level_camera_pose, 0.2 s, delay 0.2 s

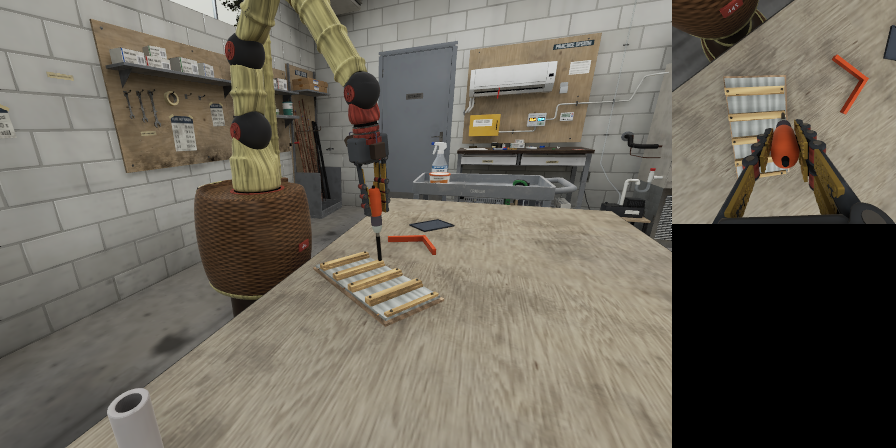R 94 191 771, 12 99 9, 85 -15 51, 34. Base. Camera 1141, -1 29 96, 100 3 0
R524548443512599509585485551034 B500500500

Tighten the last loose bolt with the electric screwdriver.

R516549438529594520580465548000
